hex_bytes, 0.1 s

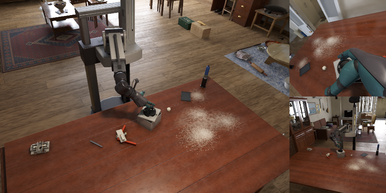R 57 957 1066, 47 56 69, 57 40 -72, 93, tips 15 -10 122, 24 104 119, 7 105 123, -9 31 78, -18 32 70. Base. Camera 1919, 2 66 75, 100 -3 0

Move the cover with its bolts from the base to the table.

7FE80C8097F075D75B000800800800800800800800800800800800800800800800800800800
